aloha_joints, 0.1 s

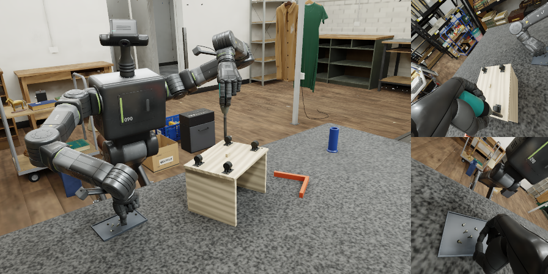R joints 89 35 -90 63 -66 106 50, 503 -245 18, 1 1 -100, -94 34 0, 0, tips 18 39 106, 19 52 108, 6 44 67, -10 42 59, -21 40 54. L joints 135 53 -97 108 102 -71 28, 483 174 317, -1 -1 -100, -87 50 0, 29, tips 14 -21 124, 24 -64 126, 7 -65 125, -10 -43 56, -22 -42 51. Torso joints 191. Base. Camera 1336 -492 600, -77 53 -35, 57 82 -4
[2.364, 0.931, -1.693, 1.881, 1.779, -1.240, 0.485, 0.30, 0.014, -0.021, 0.124, 0.024, -0.064, 0.126, 0.007, -0.065, 0.125, -0.010, -0.043, 0.056, -0.022, -0.042, 0.051, 1.561, 0.609, -1.565, 1.100, -1.157, 1.852, 0.877, 0.00, 0.018, 0.039, 0.106, 0.019, 0.052, 0.108, 0.006, 0.044, 0.067, -0.010, 0.042, 0.059, -0.021, 0.040, 0.054, 0.191, 0.000, 0.000, 0.000]

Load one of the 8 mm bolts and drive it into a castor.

[2.405, 0.857, -1.673, 1.784, 1.879, -1.265, 0.383, 0.15, 0.016, -0.048, 0.116, 0.022, -0.050, 0.121, 0.006, -0.053, 0.120, -0.010, -0.043, 0.056, -0.022, -0.041, 0.051, 1.582, 0.662, -1.490, 1.173, -1.080, 1.825, 0.875, 0.01, 0.018, 0.042, 0.105, 0.020, 0.049, 0.106, 0.006, 0.044, 0.067, -0.010, 0.041, 0.059, -0.021, 0.040, 0.054, 0.189, 0.000, 0.000, 0.000]
